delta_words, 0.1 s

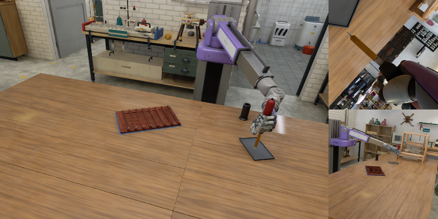R 367 497 717, -94 9 -33, 35 19 -92, 0, tips 36 64 102, 19 31 74, 5 29 74, -8 27 68, -20 28 66. Base. Camera 663, 3 52 86, 100 -5 0

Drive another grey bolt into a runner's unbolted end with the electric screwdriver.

R left 48 up 8 away 19 cw 6t499501499i500499497m500500500r500500499l502501485 B500500500
